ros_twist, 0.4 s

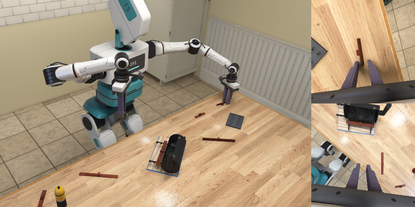R 368 -293 296, 0 -1 -100, 45 -89 0, 21. L 500 578 15, 0 0 -100, -95 33 0, 30. Base. Camera 1204 -1067 1094, -53 65 -55, 75 66 6

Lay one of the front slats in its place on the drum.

right_twist: {linear: {x: 0.000, y: 0.000, z: 0.000}, angular: {x: 0.00, y: 0.00, z: 0.00}}
right_gripper: {position: 0.021}
left_twist: {linear: {x: 0.000, y: 0.000, z: 0.000}, angular: {x: 0.00, y: 0.00, z: 0.00}}
left_gripper: {position: 0.005}
cmd_vel: {linear: {x: 0.000, y: 0.000}, angular: {z: 0.000}}
